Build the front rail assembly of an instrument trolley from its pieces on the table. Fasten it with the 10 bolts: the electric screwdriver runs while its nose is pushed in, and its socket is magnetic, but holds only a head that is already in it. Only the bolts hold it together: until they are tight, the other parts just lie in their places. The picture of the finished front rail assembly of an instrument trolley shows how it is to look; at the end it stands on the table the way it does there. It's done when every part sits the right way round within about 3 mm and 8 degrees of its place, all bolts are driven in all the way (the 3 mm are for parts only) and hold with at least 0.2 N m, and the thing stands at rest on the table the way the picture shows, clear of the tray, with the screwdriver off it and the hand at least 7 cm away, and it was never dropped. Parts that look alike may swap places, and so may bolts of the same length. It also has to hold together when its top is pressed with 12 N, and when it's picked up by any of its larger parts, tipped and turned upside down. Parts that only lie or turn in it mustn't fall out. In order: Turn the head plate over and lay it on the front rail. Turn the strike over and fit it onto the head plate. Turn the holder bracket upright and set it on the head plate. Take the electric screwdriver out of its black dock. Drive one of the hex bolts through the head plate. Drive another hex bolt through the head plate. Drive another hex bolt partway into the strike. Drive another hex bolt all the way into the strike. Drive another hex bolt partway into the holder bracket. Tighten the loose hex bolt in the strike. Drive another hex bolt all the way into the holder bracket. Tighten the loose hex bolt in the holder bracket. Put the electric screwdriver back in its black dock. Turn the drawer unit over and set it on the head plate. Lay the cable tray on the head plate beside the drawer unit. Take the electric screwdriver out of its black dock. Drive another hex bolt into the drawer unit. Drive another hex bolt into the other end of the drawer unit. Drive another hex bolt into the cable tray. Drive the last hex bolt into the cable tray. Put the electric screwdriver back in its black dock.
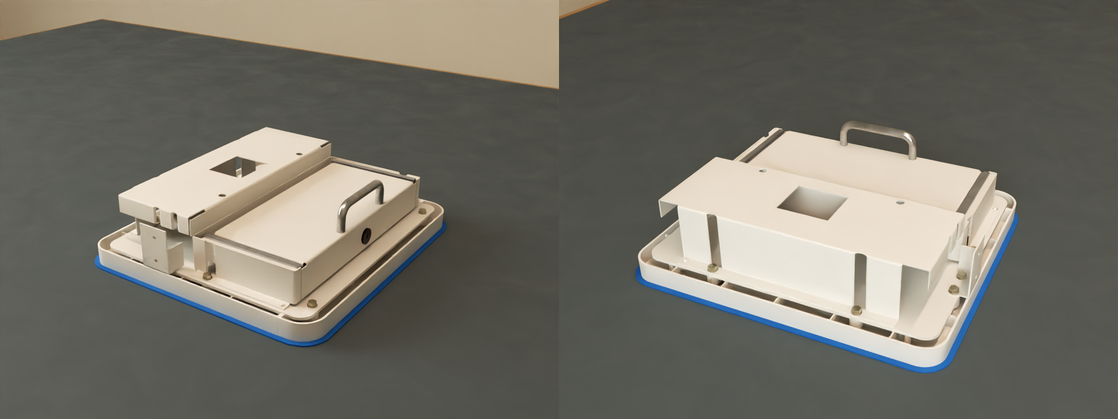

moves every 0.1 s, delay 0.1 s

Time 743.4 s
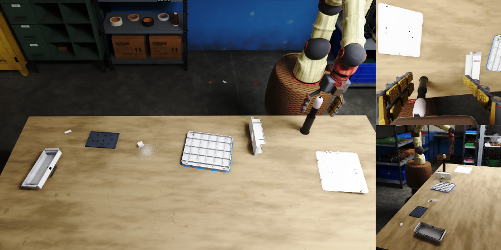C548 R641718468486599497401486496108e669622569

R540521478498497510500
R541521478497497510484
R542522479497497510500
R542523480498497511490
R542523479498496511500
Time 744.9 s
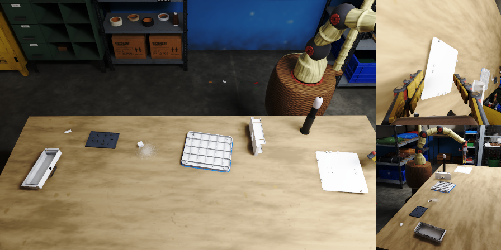C548 R703753434435574485427433486070e706651528

hold
hold
hold
hold
hold
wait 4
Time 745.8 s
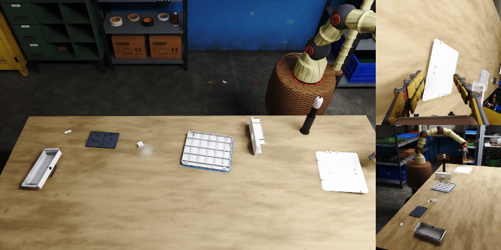C548 R704754434434574484427433486070e707652527

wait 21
R499500501500500501488
R499505501499500503500
R500511501499500505476
R501513500498500506500
R501512500498500506464
R500512501498500506500
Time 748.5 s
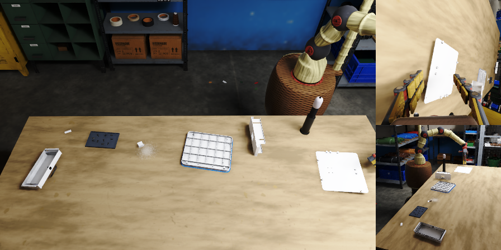C548 R704758433430569483432428487070e710656525

R499512501499500505460
R499513501499500505462
R500514501499500505470
R500514501
R499511501
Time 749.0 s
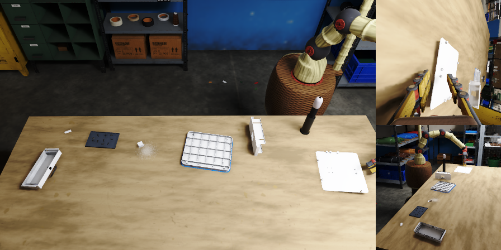C548 R705766433423561482440421489035e715663521

R498505501
hold
hold
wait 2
R500499501
R500501501
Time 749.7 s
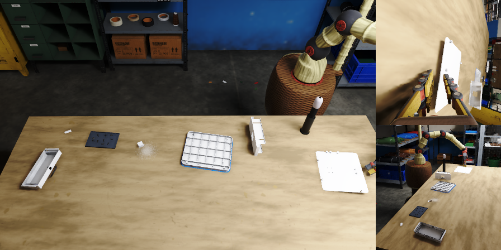C548 R705769433423561481440421489024e716665520

R499502501
R499502501
R499501501
R499502501
R499503501
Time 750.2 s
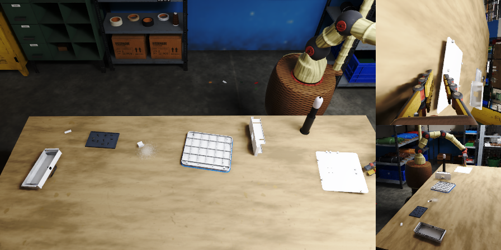C548 R705771433423561482440421489024e716666520

R499503500
R499502500
R499498501
hold
R499498501
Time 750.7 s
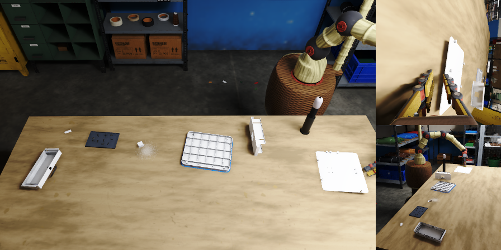C548 R705772433423561482440421489023e716667519

hold
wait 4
R496498500499500500500
R494497500
R492498500
R493498500
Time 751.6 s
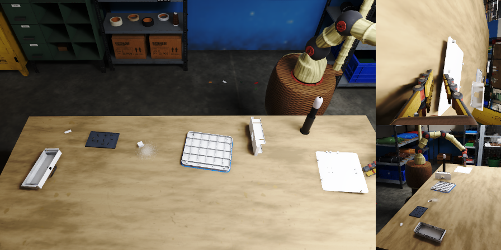C548 R703772433423561481440420490023e715667519

R493498500
R493497500499500501500
R494498500499501503500
R495499501499500505500
R497499500498500509500
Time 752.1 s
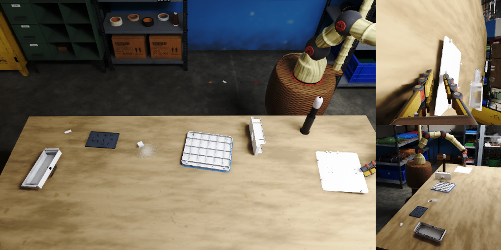C548 R700772432421558481442419491024e714667519

R497498501497500511500
R498499500497500512500
R497499500497500513500
R497499501497500513500
R497499501497500512500
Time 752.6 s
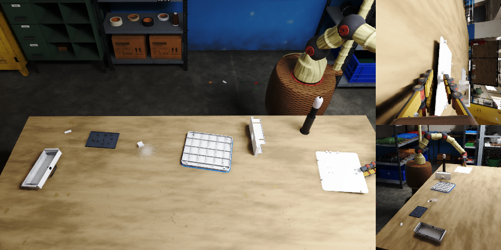C548 R699772432411540479460408495024e719675516

R497499501498500510500
R495500500499500508500
R494499500499499506500
R494499501499499504500
R496498501
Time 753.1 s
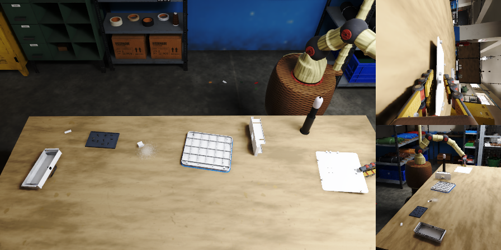C548 R697773431406525477475403498024e722684513

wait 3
R499499501500500500477
hold
R499498501
hold
hold
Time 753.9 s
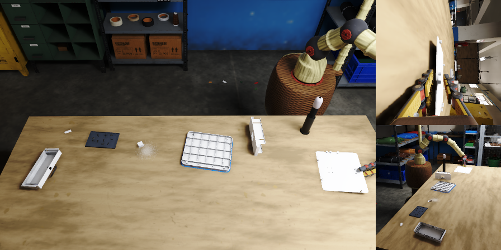C548 R696773431406524477476403498023e722684513

hold
hold
hold
hold
hold
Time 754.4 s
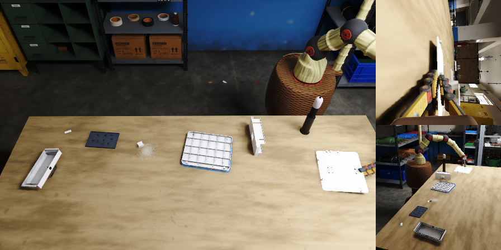C548 R696773431406524477476403499003e722684513

hold
hold
R500499501501500498500
hold
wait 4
R500498501
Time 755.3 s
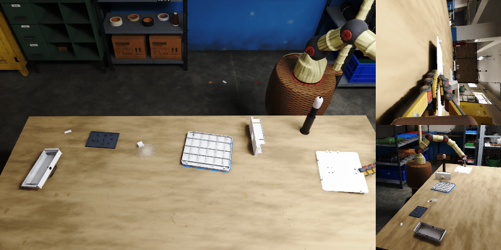C548 R696773431405522477477403499003e722685513

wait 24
R498492502501500494500
R496483502500500488500
R491470502498500480500e479447515
R486460502498500473500e470428520
R479454503497500468500e459418526
